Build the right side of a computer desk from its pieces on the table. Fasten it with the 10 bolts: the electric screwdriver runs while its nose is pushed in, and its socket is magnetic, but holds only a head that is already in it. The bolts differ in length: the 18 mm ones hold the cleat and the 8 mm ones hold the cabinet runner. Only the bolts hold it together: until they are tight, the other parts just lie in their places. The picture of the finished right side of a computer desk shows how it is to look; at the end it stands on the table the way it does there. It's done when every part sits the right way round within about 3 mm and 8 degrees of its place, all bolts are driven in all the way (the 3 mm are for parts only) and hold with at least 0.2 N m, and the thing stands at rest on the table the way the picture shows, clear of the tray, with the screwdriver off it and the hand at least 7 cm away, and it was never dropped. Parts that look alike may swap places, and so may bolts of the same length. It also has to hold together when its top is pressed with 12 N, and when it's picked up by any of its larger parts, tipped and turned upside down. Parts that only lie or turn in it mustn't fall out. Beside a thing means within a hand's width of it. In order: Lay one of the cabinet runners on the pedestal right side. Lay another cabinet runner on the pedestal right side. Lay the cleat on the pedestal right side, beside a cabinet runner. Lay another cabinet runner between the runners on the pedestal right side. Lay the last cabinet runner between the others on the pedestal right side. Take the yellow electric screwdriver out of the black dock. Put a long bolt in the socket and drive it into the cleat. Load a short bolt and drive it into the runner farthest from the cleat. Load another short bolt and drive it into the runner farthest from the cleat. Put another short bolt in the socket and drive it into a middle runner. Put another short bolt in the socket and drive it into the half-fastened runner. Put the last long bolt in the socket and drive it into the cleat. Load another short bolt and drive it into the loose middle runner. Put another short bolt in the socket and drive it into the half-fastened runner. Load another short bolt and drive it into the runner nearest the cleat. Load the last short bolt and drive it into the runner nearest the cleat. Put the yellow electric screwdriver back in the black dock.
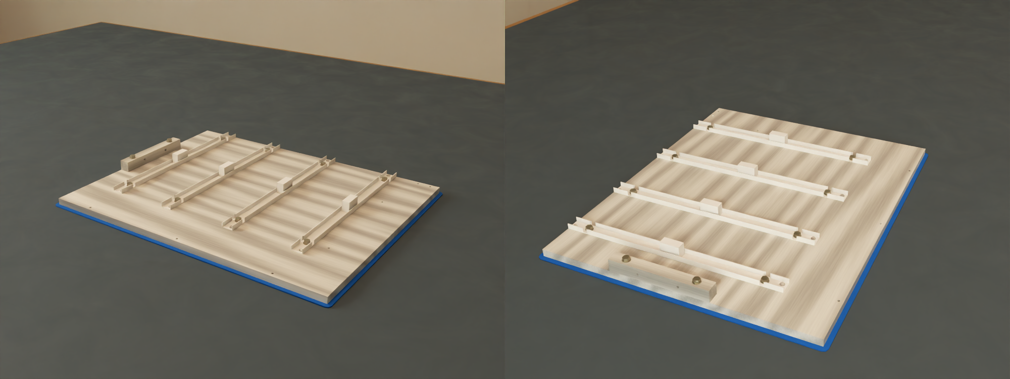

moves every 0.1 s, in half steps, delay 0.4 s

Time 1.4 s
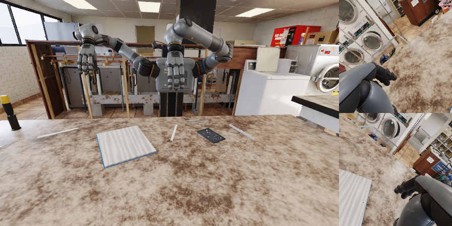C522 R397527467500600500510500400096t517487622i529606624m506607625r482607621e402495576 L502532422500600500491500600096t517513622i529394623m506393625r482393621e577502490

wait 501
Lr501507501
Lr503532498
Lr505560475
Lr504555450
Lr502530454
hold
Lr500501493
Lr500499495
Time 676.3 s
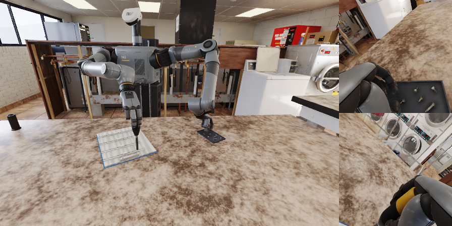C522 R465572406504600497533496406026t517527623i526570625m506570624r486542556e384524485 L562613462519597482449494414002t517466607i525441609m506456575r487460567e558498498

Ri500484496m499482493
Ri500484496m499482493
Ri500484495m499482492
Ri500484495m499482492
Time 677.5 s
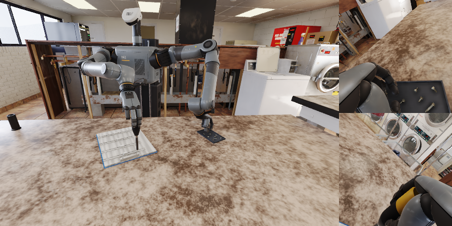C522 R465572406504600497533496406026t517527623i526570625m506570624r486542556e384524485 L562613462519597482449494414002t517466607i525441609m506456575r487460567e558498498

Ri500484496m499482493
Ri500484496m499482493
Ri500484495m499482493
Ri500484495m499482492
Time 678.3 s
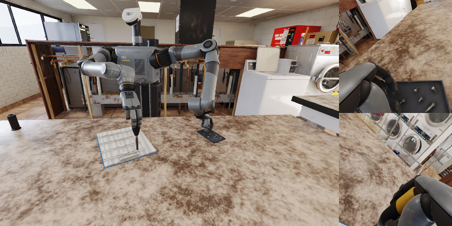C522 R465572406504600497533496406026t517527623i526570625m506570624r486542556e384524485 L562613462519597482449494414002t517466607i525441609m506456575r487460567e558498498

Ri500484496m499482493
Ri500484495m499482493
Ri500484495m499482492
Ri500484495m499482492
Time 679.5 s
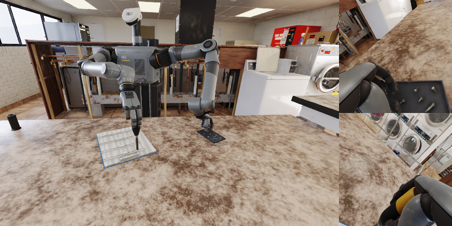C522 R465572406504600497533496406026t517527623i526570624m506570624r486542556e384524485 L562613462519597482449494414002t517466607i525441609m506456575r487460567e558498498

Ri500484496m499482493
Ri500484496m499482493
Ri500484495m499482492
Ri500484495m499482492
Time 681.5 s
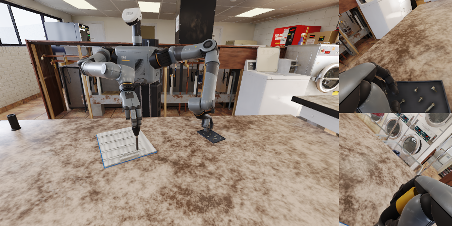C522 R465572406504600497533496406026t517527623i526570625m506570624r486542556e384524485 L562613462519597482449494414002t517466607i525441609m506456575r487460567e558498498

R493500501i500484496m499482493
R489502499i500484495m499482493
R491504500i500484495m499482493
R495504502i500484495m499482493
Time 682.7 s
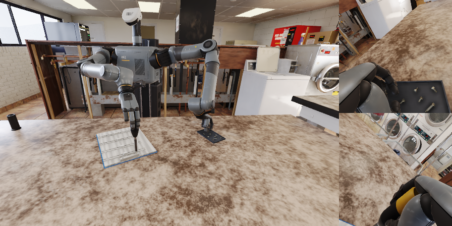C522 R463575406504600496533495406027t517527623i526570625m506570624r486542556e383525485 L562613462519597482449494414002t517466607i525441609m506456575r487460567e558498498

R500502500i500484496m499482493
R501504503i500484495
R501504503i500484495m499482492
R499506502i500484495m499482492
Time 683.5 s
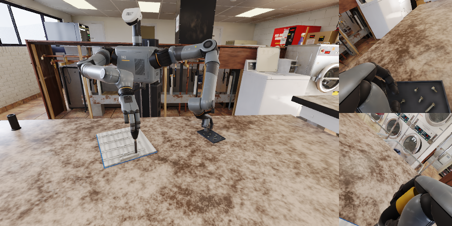C522 R463577406504600496533495406026t517527623i526570624m506570623r486542556e383526485 L562613462519597482449494414002t517466607i525441609m506456575r487460567e558498498

Ri500484495m499482493
Ri500484495m499482493
Ri500484496m499482493
Ri500484496m499482493
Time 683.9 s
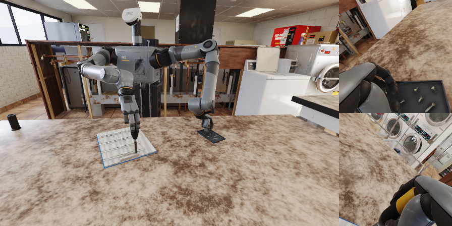C522 R463577406504600497533496406026t517527623i526570624m506570624r486542556e383526485 L562613462519597482449494414002t517466607i525441609m506456575r487460567e558498498

Ri500484496m499482493
Ri500484495m499482492
Ri500484495m499482492
Ri500484495m499482492
Ri500484496m499482493
Ri500484496m499483493
Ri500484496m499483493
Ri500484495m499482493
Ri500484495m499482493
Ri500484495m499482493
Ri500484496m499482493
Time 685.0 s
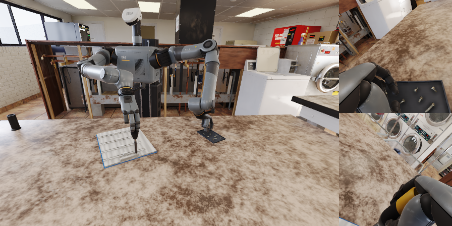C522 R463577406504600497533495406027t517527623i526570624m506570624r486542556e383526485 L562613462519597482449494414002t517466607i525441609m506456575r487460567e558498498

Ri500484496m499482493
Ri500484496m499482493
Ri500484495m499482492
Ri500484495m499482492
Ri500484495m499482493
Ri500484496m499482493
Ri500484496m499482493
Ri500484496m499482493
Ri500484495m499482493
Ri500484495m499482493
Ri500484495m499482492
Ri500484495m499482492
Ri500484496m499482493
Ri500484496m499483493
Ri500484496m499483493
Ri500484495m499482493
Ri500484495m499482493
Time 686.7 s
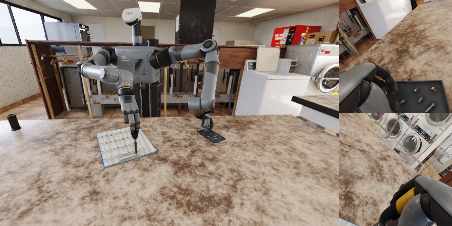C522 R463577406504600497533495406026t517527623i526570624m506570624r486542556e383526485 L562613462519597482449494414002t517466607i525441609m506456575r487460567e558498498

Ri500484495m499482493
Ri500484496m499482493
Ri500484496m499482493
Ri500484496m499482493
Ri500484495m499482493
Ri500484495m499482493
Ri500484495m499482492
R499502502i500484495m499482492
R499508502i500484496m499482493
R499512502i500484496m499483493
R499514502i500484496m499483493
Ri500484495m499483493
R498510499i500484495m499482493
Ri500484495m499482493
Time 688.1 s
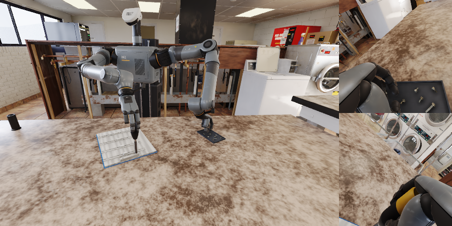C522 R463578406504600496533495406026t517527623i526570624m506570623r486542556e383526485 L562613462519597482449494414002t517466607i525441609m506456575r487460567e558498498

Ri500484496m499483493
R497510501i500484496m499483493
Ri500484496m499483493
Ri500484495m499483493
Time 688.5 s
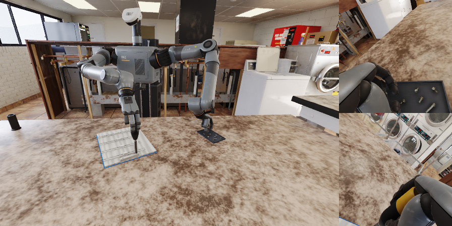C522 R463578406504600496533495406026t517527623i526570624m506570623r486542556e383527485 L562613462519597482449494414002t517466607i525441609m506456575r487460567e558498498

Ri500484495m499482493
R498510499i500484495m499482493
R498512499i500484496m499483493
Ri500484496m499483493
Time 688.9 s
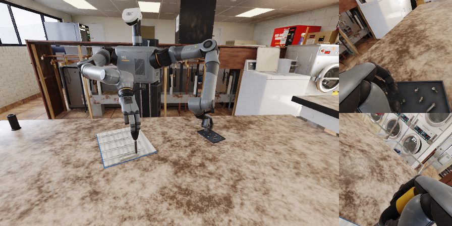C522 R463578406504600496533495406026t517527623i526570624m506570623r486542556e383527485 L562613462519597482449494414002t517466607i525441609m506456575r487460567e558498498

R497510501i500484496m499483493
Ri500484495m499482493
Ri500484495m499482493
Ri500484495m499482493
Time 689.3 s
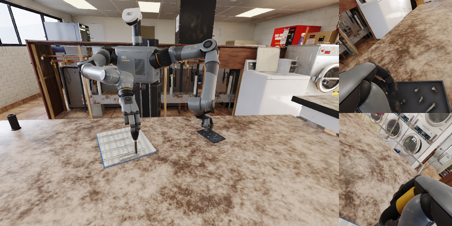C522 R463578406504600496533495406026t517527623i526570624m506570623r486542556e383527485 L562613462519597482449494414002t517466607i525441609m506456575r487460567e558498498

R497512501i500484496m499483493
Ri500484496m499483493
R498510499i500484496m499483493
Ri500484495m499482493
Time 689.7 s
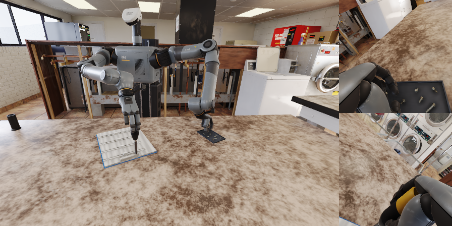C522 R463578406504600496533495406026t517527623i526570624m506570623r486542556e383527485 L562613462519597482449494414002t517466607i525441609m506456575r487460567e558498498

Ri500484495m499482493
R497510501i500484496m499482493
Ri500484496m499483493
Ri500484496m499483493
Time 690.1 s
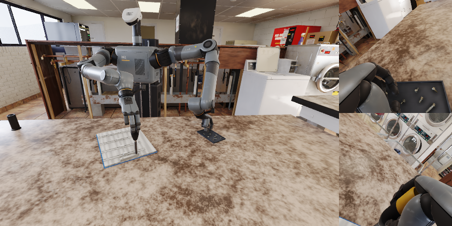C522 R463579406504600496533495406026t517527623i526570624m506570623r486542556e383527485 L562613462519597482449494414002t517466607i525441609m506456575r487460567e558498498

Ri500484495m499482493
Ri500484495m499482493e503434488
Ri500484495m499482493
R493508497t505534486i500484496m499483493
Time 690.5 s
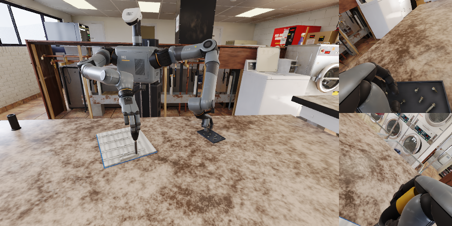C522 R463579406504600496533495406026t517527623i526570624m506570623r486542556e383527485 L562613462519597482449494414002t517466607i525441609m506456575r487460567e558498498

R497512501502500501500i500484496m499482493
Ri500484496m499482493
Ri500484496m499482493
R500512500i500484495m499482493
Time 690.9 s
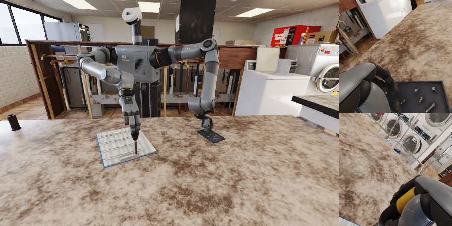C522 R463579406504600496533495406026t517527623i526570624m506570623r486542556e383518484 L562613462519597482449494414002t517466607i525441609m506456575r487460567e558498497

Ri500484495m499482493
R497510501i500484495m499483493
Ri500484496m499483493
Ri500484496m499483493
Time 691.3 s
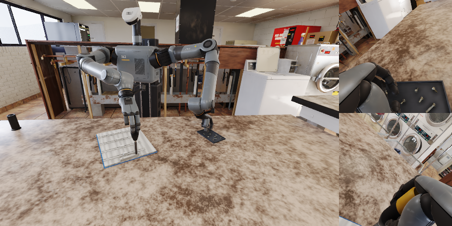C522 R463579406504600496534495406026t517527623i526570624m506570623r486542556e383518484 L562613462519597482449494414002t517466607i525441609m506456575r487460567e558498497

Ri500484496m499483493
R498512499i500484495m499482493
Ri500484495m499482493
R497510501i500484496m499482493
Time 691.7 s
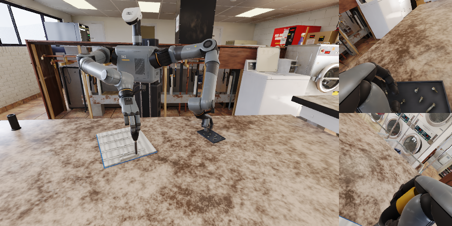C522 R463579406503600496534495406026t517527623i526570624m506570623r486542556e383518484 L562613462519597482449494414002t517466607i525441609m506456575r487460567e558498497

Ri500484496m499483493
Ri500484496m499483493
Ri500484495m499482493
R498512499i500484495m499482493
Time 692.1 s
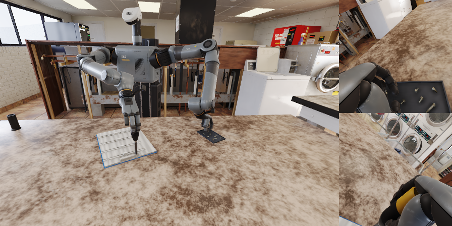C522 R463579406503600496534495406026t517527623i526570624m506570623r486542556e383518484 L562613462519597482449494414002t517466607i525441609m506456575r487460567e558498497

Ri500484496m499482493
R497510501i500484496m499483493
Rt505534486i500484496m499483493
Rt510533487i500485496m499480493
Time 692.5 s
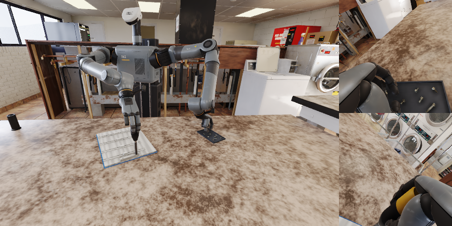C522 R463580406503600496534495406026t517527623i526570624m506570623r486542556e384519484 L562613462519597482449494414002t517466607i525441609m506456575r487460567e558498497

Rt514533486i500486496m499479492
R496512500t509534486i500484496m499481493
Ri500484495m499482493
Rt504534486i500483495m499483493
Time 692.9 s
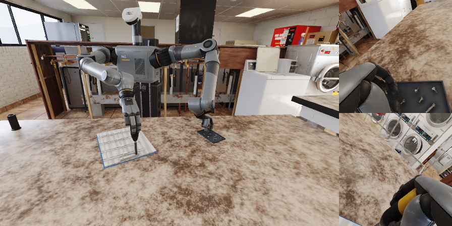C522 R463580406504600496534495406027t514527623i526570624m506571623r486542556e383519484 L562613462519597482449494414002t517466607i525441609m506456575r487460567e558498497

Ri500483495m499483493
Rt503534486i500483495m499483493
Ri500483496m499483494
Ri500483496m499483494
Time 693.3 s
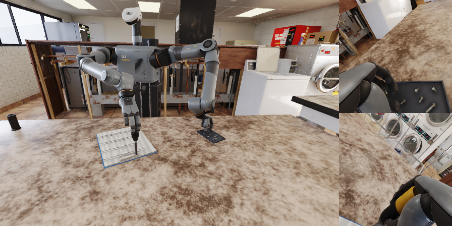C522 R463580406503600496534495406027t519527623i526570624m506570623r486542556e383519484 L562613462519597482449494414002t517466607i525441609m506456575r487460567e558498497

Ri500483495m499483493
Ri500483495m499483493e509466495
Ri500483495m499483493
Ri500483496m499483494
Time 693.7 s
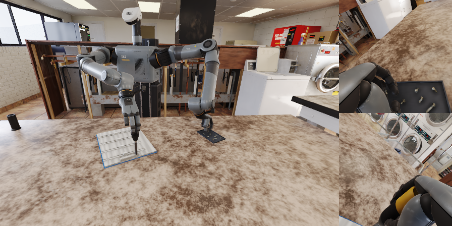C522 R463580406503600496534495406027t519527623i526570624m506570623r486542556e383519484 L562613462519597482449494414002t517466607i525441609m506456575r487460567e558498497

Ri500483496m499483494
Ri500483495m499483493
Ri500483495m499483493
Rt503533486i500483495m499483493
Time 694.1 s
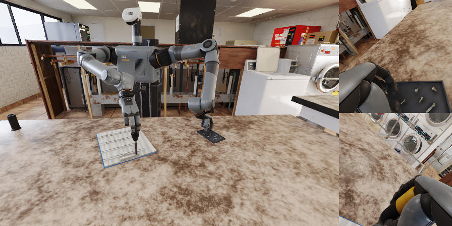C522 R463580406503600496533495406027t518527623i526570624m506570623r486542556e384514484 L562613462519597482449494414002t517466607i525441609m506456575r487460567e558498497

Ri500483495m499483493
Ri500483495m499483493
Ri500483495m499483493
Ri500484495m499483493
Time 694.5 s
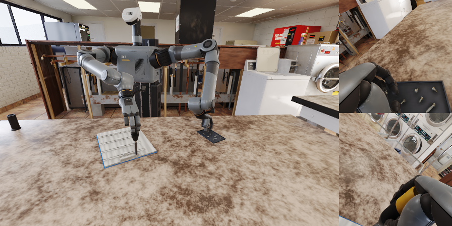C522 R463580406504600496533495406027t518527623i526570624m506570623r486542556e384514484 L562613462519597482449494414002t517466607i525441609m506456575r487460567e558498497

Ri500484495m499483493
Ri500483496m499483494
Ri500483496m499483494
Ri500483496m499483494
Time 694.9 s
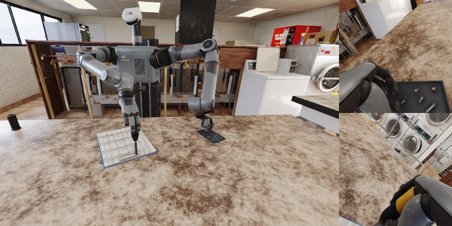C522 R463580406504600496533495406027t518527623i526570624m506570623r486542556e384514484 L562613462519597482449494414002t517466607i525441609m506456575r487460567e558498497

Rt503533486i500483495m499483493
R500506500i500483495m499483493
R500500500i500483495m499483493
R497496501i500483495m499483493
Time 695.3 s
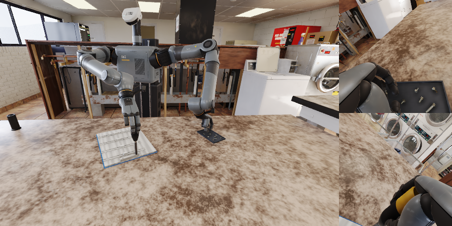C522 R463580406504600496533495406027t518527623i526570624m506570623r486542556e384514484 L562613462519597482449494414002t517466607i525441609m506456575r487460567e558498497

R497494501i500483495m499483493
Ri500483495m499483493
R499496502i500484495m499483493
Ri500484495m499483493
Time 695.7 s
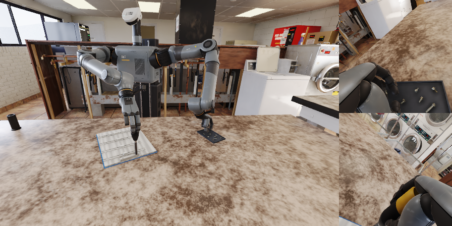C522 R463579406503600496533495406027t517527623i526570624m506570623r486542556e384513484 L562613462519597482449494414002t517466607i525441609m506456575r487460567e558498497

Ri500484495m499483493
Ri500484495m499483493
R500492500i500484495m499483493
R499482502i500484495m499483493
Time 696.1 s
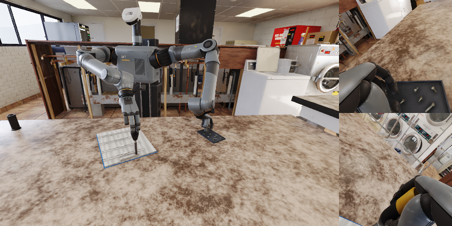C522 R463579406503600496533496406027t517527623i526570624m506570623r486542556e384513484 L562613462519597482449494414002t517466607i525441609m506456575r487460567e558498497

R499470502i500484495m499483493
R499468502i500484496m499483494
R499472502i500484496m499483493
Ri500484496m499483493
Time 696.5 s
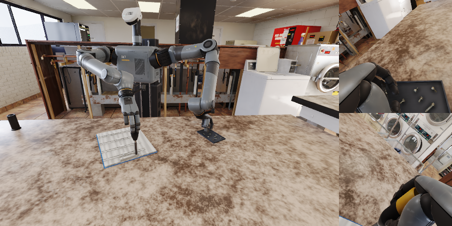C522 R463578406503600497533496406027t517527623i526570624m506570623r486542556e384513484 L562613462519597482449494414002t517466607i525441609m506456575r487460567e558498497

Ri500483495m499482493
Ri500483495m499482493
Ri500483495m499482493
Ri500483495m499482493
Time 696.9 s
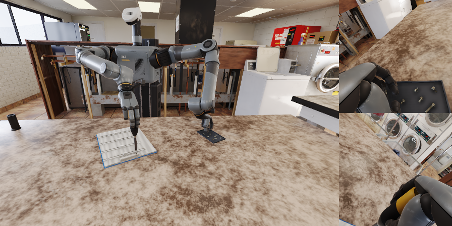C522 R463572406503600496533495406027t517527623i526570624m506570624r486542556e383510484 L562613462519597482449494414002t517466607i525441609m506456575r487460567e558498497

Ri500483495m499482493
Ri500483495m499482493
Ri500483495m499482493
Ri500483495m499482493
Ri500483495m499482493
Ri500483495m499482493
Ri500483495m499482493
Ri500483495m499482493
Ri500483495m499482493
Ri500483495m499482493
Ri500483495m499482493
Ri500483495m499482493
Ri500483495m499482493
Ri500483495m499482493
Ri500483495m499482493
Ri500483495m499482493
Ri500483495m499482493
Ri500483495m499482493
Ri500483495m499482493
Ri500483495m499482493
Ri500483495m499482493
Ri500483495m499482493
Ri500483495m499482493
Ri500483495m499482493
Ri500483496m499482493
Ri500483496m499482493
Ri500483495m499482493
Ri500483495m499482493
Ri500483495m499482493
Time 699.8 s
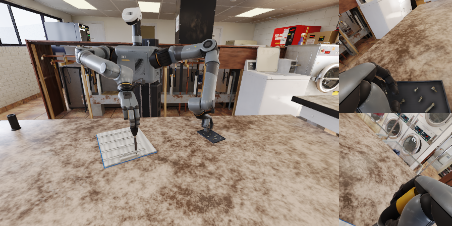C522 R463573406503600497533496406027t517527623i526570624m506570624r486542556e383510484 L562613462519597482449494414002t517466607i525441609m506456575r487460567e558498497

Ri500484495m499482493
Ri500484495m499482493
Ri500484495m499482493
Ri500484496m499482493
Ri500484496m499482493
Ri500484496m499482493
Ri500483495m499482492
Ri500483495m499482492
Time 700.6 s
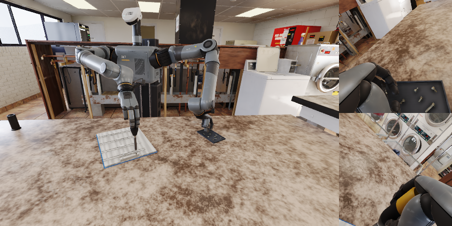C522 R463573406503600497533496406027t517527623i526570624m506570624r486542556e383510484 L562613462519597482449494414002t517466607i525441609m506456575r487460567e558498497

Ri500483495m499482493
Ri500483495m499482493
Ri500484495m499482493
Ri500484495m499482493
Ri500484495m499482493
Ri500484496m499482493
